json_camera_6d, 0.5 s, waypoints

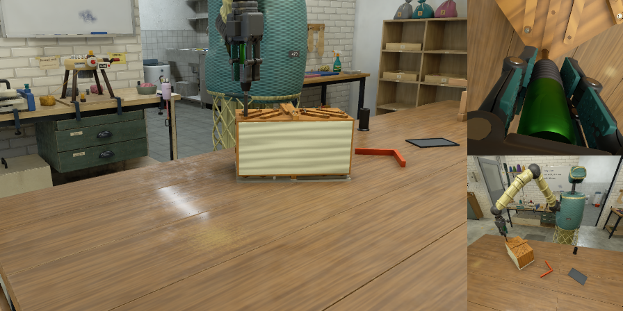R 31 -209 1046, 3 95 31, 68 21 -70, 29. Base. Camera 387, -1 -96 -29
{"arm": {"position": [0.031, -0.209, 1.046], "rotation": [0.730, -0.231, 0.644, 0.683, 0.208, -0.700], "gripper": 0.029}, "base": [0.000, 0.000, 0.000]}

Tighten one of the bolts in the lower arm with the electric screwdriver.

{"arm": {"position": [0.028, -0.234, 1.047], "rotation": [0.729, -0.235, 0.642, 0.683, 0.209, -0.699], "gripper": 0.001}, "base": [0.000, 0.000, 0.000]}
